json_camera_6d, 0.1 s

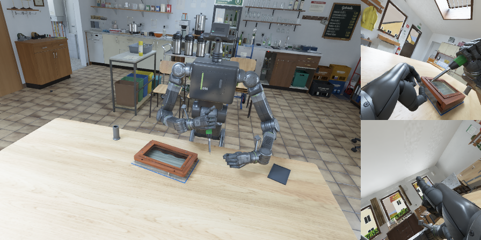R 209 -13 1144, 98 -11 14, 13 -8 -99, 0, tips 66 95 79, 23 37 65, 5 32 60, -11 30 59, -28 35 68. L 225 192 1142, -91 4 41, 41 -5 91, 4, tips 18 -33 106, 18 -61 107, 6 -43 74, -10 -41 66, -21 -39 59. Base. Camera 779, 7 -89 -45
{"right": {"position": [0.209, -0.013, 1.144], "rotation": [-0.124, -0.990, 0.066, 0.130, -0.082, -0.988], "gripper": 0.000, "thumb": [0.066, 0.095, 0.079], "index": [0.023, 0.037, 0.065], "middle": [0.005, 0.032, 0.060], "ring": [-0.011, 0.030, 0.059], "little": [-0.028, 0.035, 0.068]}, "left": {"position": [0.225, 0.192, 1.142], "rotation": [-0.058, -0.998, -0.030, 0.413, -0.052, 0.909], "gripper": 0.004, "thumb": [0.018, -0.033, 0.106], "index": [0.018, -0.061, 0.107], "middle": [0.006, -0.043, 0.074], "ring": [-0.010, -0.041, 0.066], "little": [-0.021, -0.039, 0.059]}, "base": [0.000, 0.000, 0.000]}

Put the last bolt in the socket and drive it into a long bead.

{"right": {"position": [0.163, 0.001, 1.112], "rotation": [-0.060, -0.998, -0.027, 0.157, 0.018, -0.987], "gripper": 0.000, "thumb": [0.064, 0.096, 0.080], "index": [0.023, 0.038, 0.062], "middle": [0.005, 0.037, 0.056], "ring": [-0.012, 0.033, 0.055], "little": [-0.027, 0.036, 0.064]}, "left": {"position": [0.231, 0.192, 1.140], "rotation": [-0.102, -0.995, -0.014, 0.438, -0.058, 0.897], "gripper": 0.004, "thumb": [0.018, -0.034, 0.106], "index": [0.018, -0.061, 0.107], "middle": [0.006, -0.043, 0.075], "ring": [-0.010, -0.041, 0.066], "little": [-0.021, -0.039, 0.060]}, "base": [0.000, 0.000, 0.000]}
